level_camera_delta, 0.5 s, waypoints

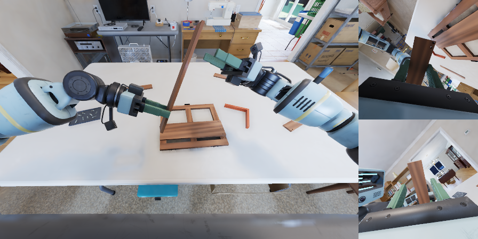R 96 144 354, -91 -41 0, -20 46 87, 62. L -44 265 257, 91 42 -1, -20 46 87, 44. Base. Head 0 50. Camera 1255, 0 77 64, 100 0 0

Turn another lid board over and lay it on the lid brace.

R444487493501500499496 L500500500500500500490 B500500500
